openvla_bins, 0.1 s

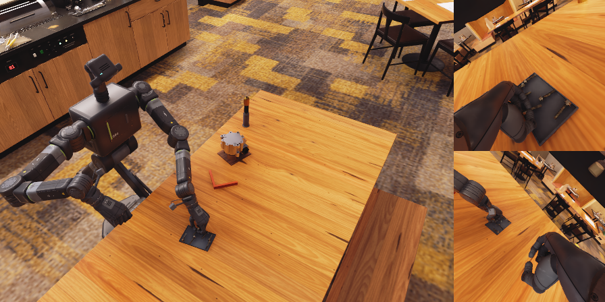R -419 273 1348, 2 72 70, 97 16 -18, 2, tips 18 35 105, 19 59 106, 7 44 72, -10 40 64, -21 39 57. L -139 389 1625, -10 84 54, -81 -39 45, 0, tips 18 -37 106, 19 -53 108, 7 -45 62, -10 -43 56, -22 -42 51. Base. Camera 1383, -2 -74 -67

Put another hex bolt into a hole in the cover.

140 134 136 132 130 130 3 128 127 129 128 128 129 128 128 129 128 128 129 128 128 129 128 124 124 128 128 128 0 128 128 128 128 129 128 128 128 128 128 128 128 128 128 128 128 128 128
